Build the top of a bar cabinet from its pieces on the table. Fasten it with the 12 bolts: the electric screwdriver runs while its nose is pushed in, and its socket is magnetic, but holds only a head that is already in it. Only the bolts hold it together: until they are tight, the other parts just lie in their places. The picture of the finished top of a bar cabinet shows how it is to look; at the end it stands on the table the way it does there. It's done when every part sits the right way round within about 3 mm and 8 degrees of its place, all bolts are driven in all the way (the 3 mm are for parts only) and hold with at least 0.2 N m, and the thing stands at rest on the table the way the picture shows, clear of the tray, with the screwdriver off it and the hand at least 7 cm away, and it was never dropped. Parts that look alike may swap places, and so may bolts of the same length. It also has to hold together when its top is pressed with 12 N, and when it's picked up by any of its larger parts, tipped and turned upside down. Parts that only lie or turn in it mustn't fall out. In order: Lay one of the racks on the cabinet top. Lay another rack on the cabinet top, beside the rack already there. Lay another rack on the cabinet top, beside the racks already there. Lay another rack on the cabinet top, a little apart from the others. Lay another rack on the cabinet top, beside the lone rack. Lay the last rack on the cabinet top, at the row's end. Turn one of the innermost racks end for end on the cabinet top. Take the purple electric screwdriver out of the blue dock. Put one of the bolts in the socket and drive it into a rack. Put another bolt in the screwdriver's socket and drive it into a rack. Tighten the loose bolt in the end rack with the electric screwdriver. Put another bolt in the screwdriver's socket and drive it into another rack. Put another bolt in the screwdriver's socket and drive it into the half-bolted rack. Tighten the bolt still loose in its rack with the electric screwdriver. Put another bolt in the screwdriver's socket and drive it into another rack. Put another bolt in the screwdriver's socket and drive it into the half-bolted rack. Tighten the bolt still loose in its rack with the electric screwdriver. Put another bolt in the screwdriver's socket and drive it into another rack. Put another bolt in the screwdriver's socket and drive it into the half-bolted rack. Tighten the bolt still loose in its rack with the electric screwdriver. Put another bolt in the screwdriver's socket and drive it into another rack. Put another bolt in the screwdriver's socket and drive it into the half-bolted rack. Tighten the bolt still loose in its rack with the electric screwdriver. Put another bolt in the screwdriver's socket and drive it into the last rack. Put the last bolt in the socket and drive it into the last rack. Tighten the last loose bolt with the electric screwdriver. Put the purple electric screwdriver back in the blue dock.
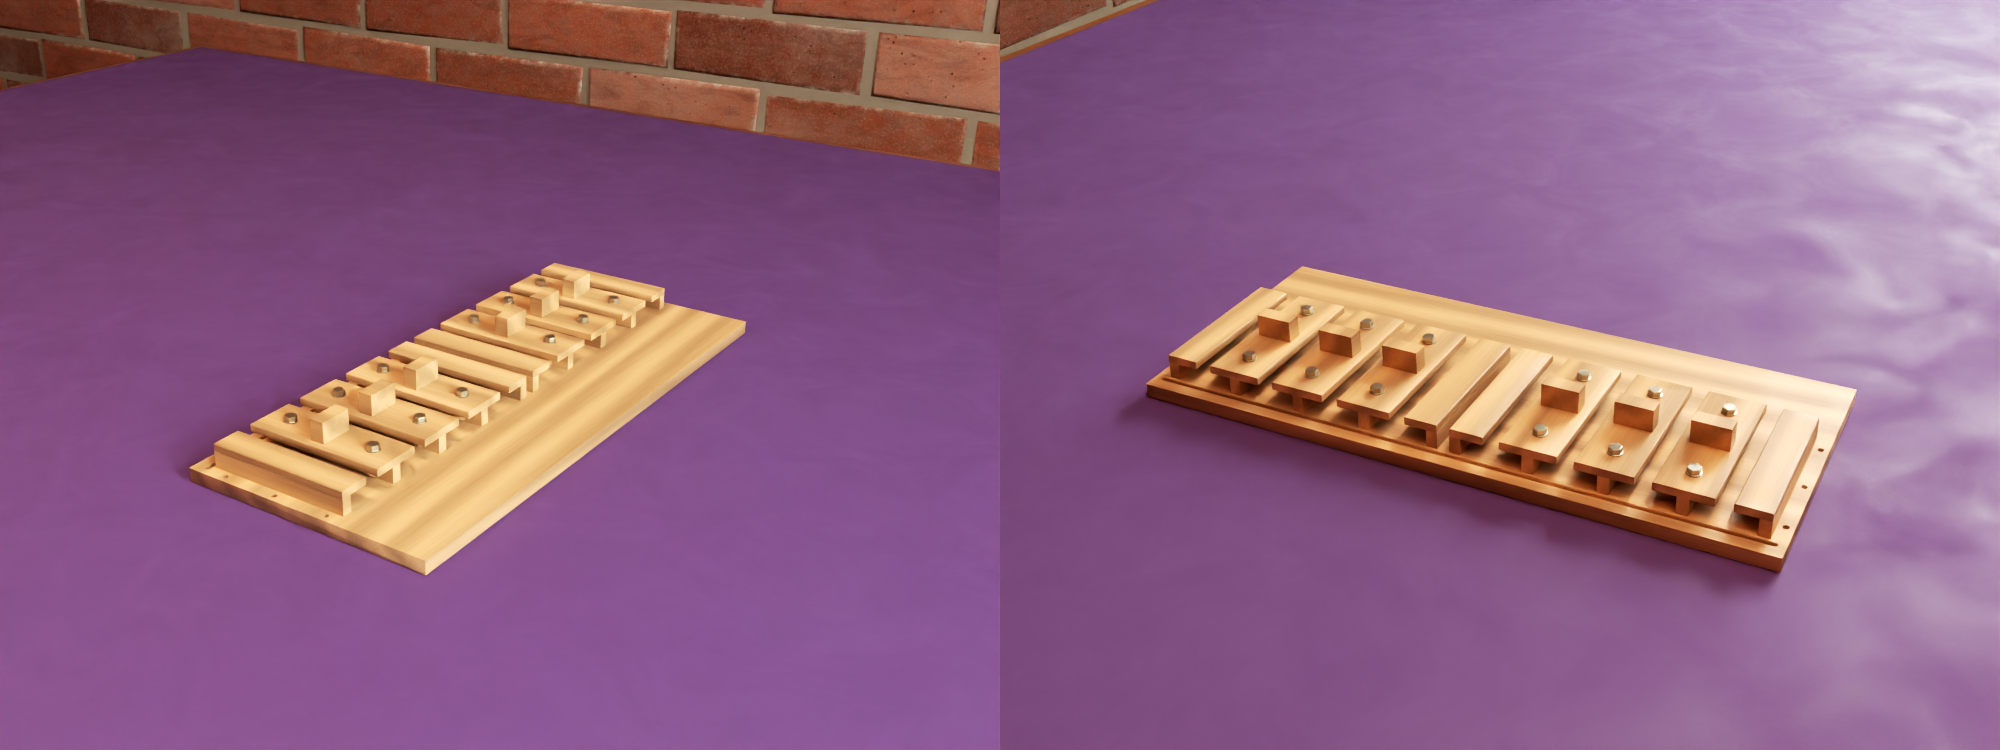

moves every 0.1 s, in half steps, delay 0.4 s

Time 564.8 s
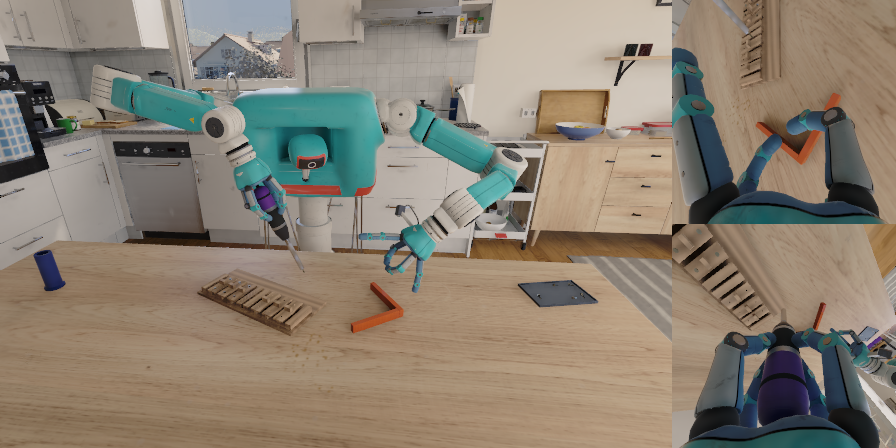C524 R460576442536593495589464472029t500479623i520500622m500521622r479500622e374511471 L527609433427568498496500600013t500513611i596500609m500487611r404500608e611567491

R485518475502500521500i472496483m497470481r531497480 L554498493507440496500
R491522487499500510500i472496483m497470481r531497479 L554498495510440503500
R497518497499500504500i472496483m497470481r531497480 L552500499514440508500r500500499
R502510501i472496483m497470481r531497480 L549502502519442512500
Ri472496483m497470481r531497480 L549502504523446515500r499500499
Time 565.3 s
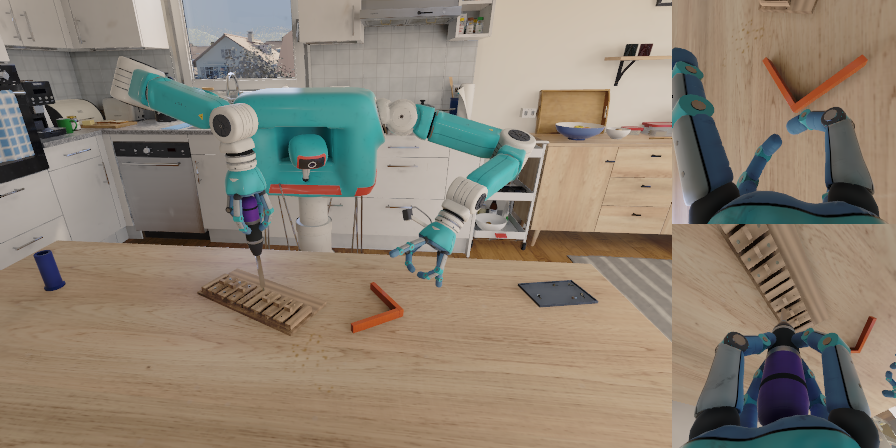C524 R452579429503600500595497470029t500479623i520500622m500521622r479500622e390508467 L543610427446577465445500584013t500513611i596500609m500487611r404500609e618555499

Ri472496483m497470481r531497480 L548502506526446518500
Ri472496483m497470481r531497480 L545502509529446521500
Ri472496483m497470481r531497480 L543502510529448523500
Ri472496483m497470481r531497480 L545502511529448523500
Ri472496483m497470481r531497480 L545502511529446521500
